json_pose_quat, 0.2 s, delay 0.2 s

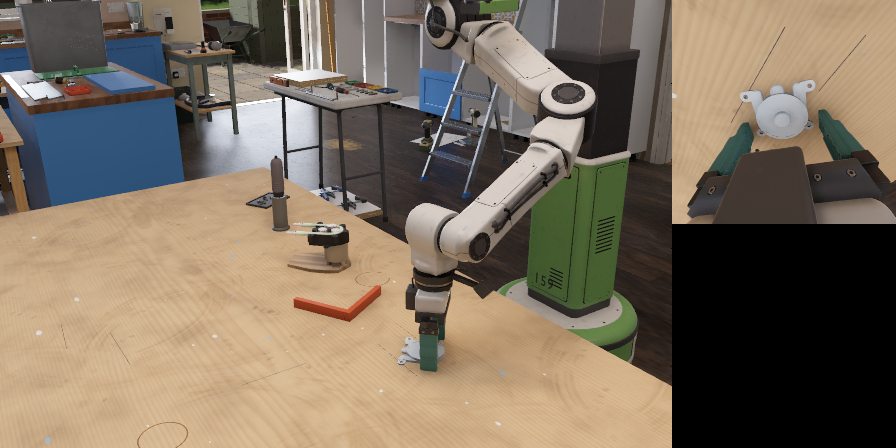R 655 354 14, 0 0 -100, -71 -71 0, 94. Base. Camera 1287 1175 645, -45 -82 -36, -87 49 -4
{"arm": {"position": [0.655, 0.354, 0.014], "rotation": [0.001, -0.924, 0.382, 0.002], "gripper": 0.094}, "base": [0.000, 0.000, 0.000]}

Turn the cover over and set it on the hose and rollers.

{"arm": {"position": [0.670, 0.340, 0.014], "rotation": [0.002, -0.923, 0.385, 0.000]}}
